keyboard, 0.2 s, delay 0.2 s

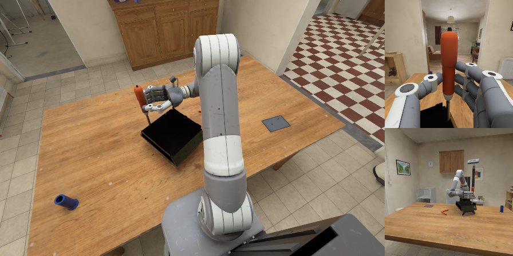R -207 491 520, -90 -2 -43, -43 4 90, 22, tips 0 -24 175, 30 21 178, 0 21 178, -30 22 177. Base. Camera 775, 0 79 62, 100 0 0

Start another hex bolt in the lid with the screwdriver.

> a1 f2 x15
